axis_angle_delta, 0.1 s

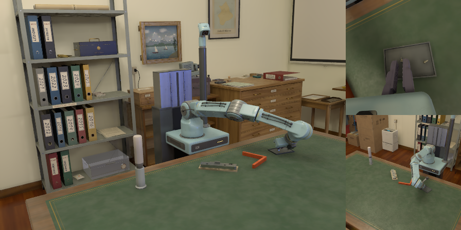R 604 210 31, -72 16 -68, 21 98 0, 11. Base. Camera 1636 -1056 608, -84 49 -24, 51 86 -4

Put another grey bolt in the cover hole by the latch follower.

position: -0.4 0.0 -0.3
